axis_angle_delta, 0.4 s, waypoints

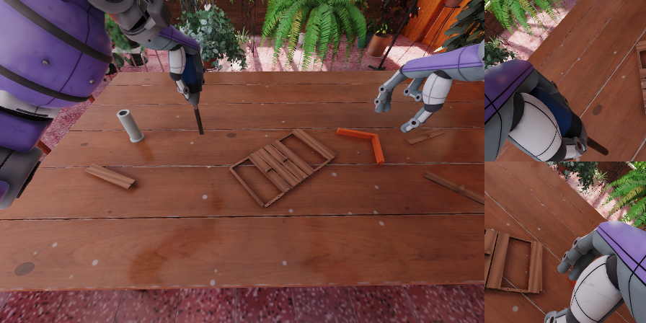R 485 -300 253, 0 0 -100, 98 21 0, 48, tips 15 15 124, 24 78 125, 6 78 125, -10 40 66. L 581 110 255, -3 -1 -100, -91 42 3, 26, tips 21 -26 124, 21 -69 125, 4 -66 124, -12 -64 122. Base. Head -1 50. Camera 183 -1 478, 64 -1 -77, -1 -100 0

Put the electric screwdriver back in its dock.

right position: 0.0 0.0 0.0; gripper: 4.7; thumb: 0.0 0.0 0.0; index: 0.0 0.0 0.0; ring: 0.0 0.0 0.0
left position: 6.3 14.3 -0.2; rotation: 0.01 0.00 1.00 20.4; gripper: 1.1; thumb: 0.1 -2.9 -1.1; index: -0.1 1.8 -0.6; middle: 0.0 0.5 -0.2; ring: 0.0 0.0 0.0
base: 0.0 0.0 0.0
head: -0.1 0.0
